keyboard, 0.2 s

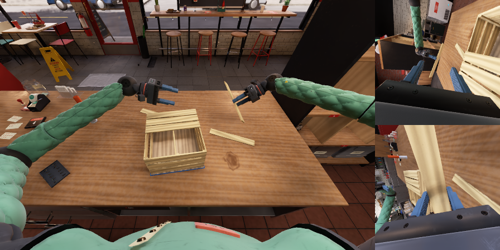R 293 516 636, -76 65 0, 62 74 26, 45. L -66 392 524, 96 28 -1, -28 96 0, 66. Base. Head 0 48. Camera 1520, 0 75 66, 100 0 0

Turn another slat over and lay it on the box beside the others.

R> a34 r23 s24 k2 e1 j6 x10 L> d27 r5 w1 l5
